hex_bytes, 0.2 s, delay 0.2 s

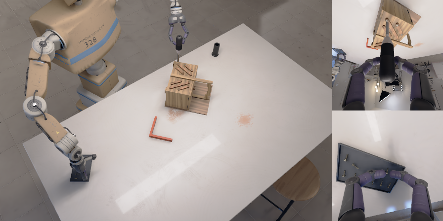R -411 1361 501, 2 100 -7, 35 -8 -93, 7, tips 0 -12 130, 0 12 130. L 75 1040 1126, 11 80 -59, 98 2 21, 28, tips 0 22 145, 0 -23 146. Base. Camera 2135, 0 84 55, 100 0 0

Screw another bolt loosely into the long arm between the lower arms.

800800800800800800F1E8008008008008008007FB7FF7F4800800800E5B800800800800800800800800800
